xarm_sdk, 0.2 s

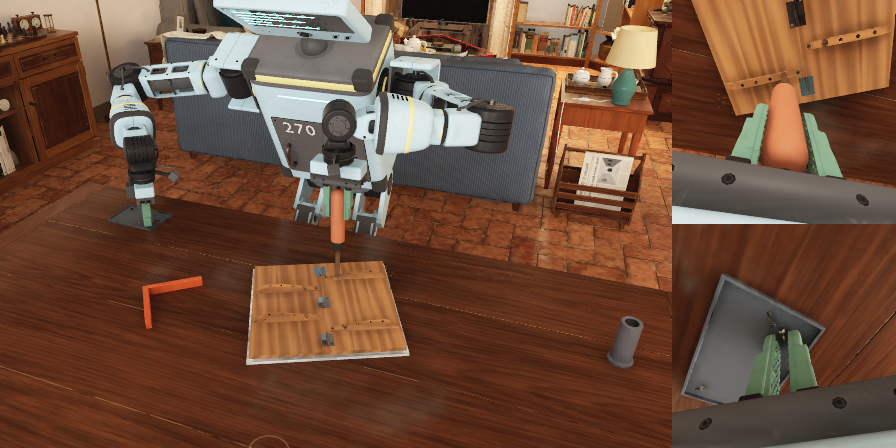R 377 -399 16, 4 -4 -100, 76 65 1, 10. L 456 186 194, 1 0 -100, 0 -100 0, 32. Base. Camera 1484 552 784, -82 -29 -50, -34 94 1
right.set_servo_cartesian([377.4, -398.7, 15.5, 179.7, 3.0, 130.3])
right.set_gripper_position(77)
left.set_servo_cartesian([456.4, 186.4, 193.7, 180.0, -0.3, 0.1])
left.set_gripper_position(245)
base.move(0.0, 0.0, 0.0)

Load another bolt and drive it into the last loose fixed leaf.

right.set_servo_cartesian([377.5, -398.7, 13.5, 180.2, 2.9, 130.3])
right.set_gripper_position(0)
left.set_servo_cartesian([456.9, 187.2, 187.9, 179.8, -0.3, 0.1])
left.set_gripper_position(3)
base.move(0.0, 0.1, 0.0)
